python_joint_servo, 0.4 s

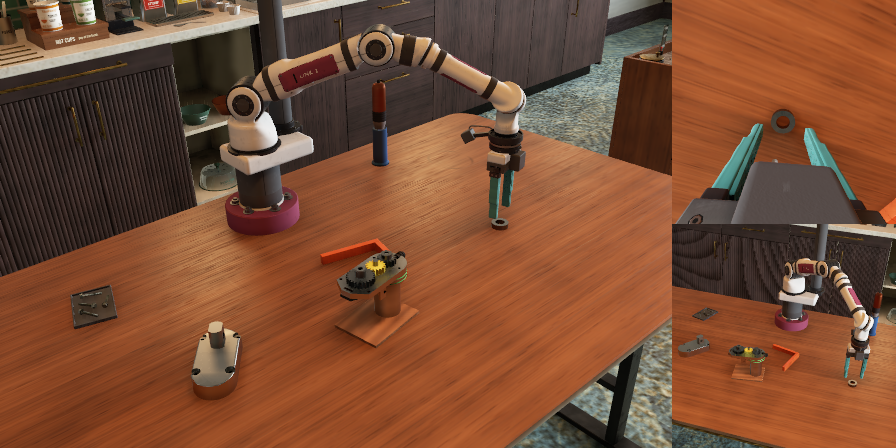R joints -42 63 56 -20 72 7, 400 360 50, -1 0 -100, 26 -97 0, 53. Camera 1208 -676 737, -70 52 -49, 61 79 -5
arm.servo_j([-0.735, 1.092, 0.981, -0.354, 1.258, 0.125])
arm.gripper.move(0.053)

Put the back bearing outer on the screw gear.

arm.servo_j([-0.731, 1.107, 0.983, -0.343, 1.232, 0.131])
